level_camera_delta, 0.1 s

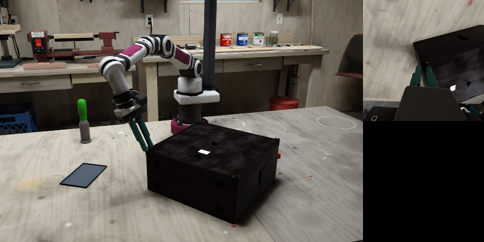R -103 399 884, 36 93 1, 74 -29 61, 10. Camera 553, 0 34 94, 100 0 0

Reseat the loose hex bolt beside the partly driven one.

R500500500
